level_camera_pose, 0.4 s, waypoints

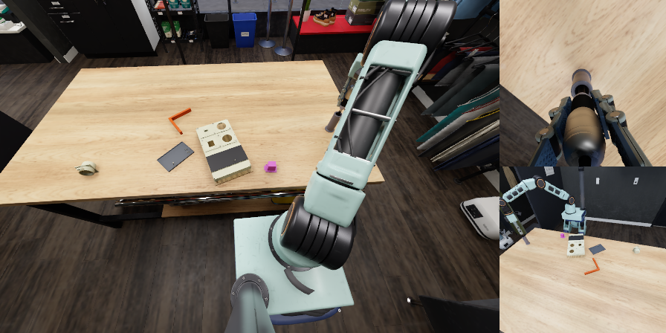R 423 498 615, -1 100 1, -89 -1 45, 30. Base. Camera 1426, 0 87 50, 100 0 0
R606624404499600501411499545030 B500500500

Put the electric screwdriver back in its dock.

R606632404499600501411499545020
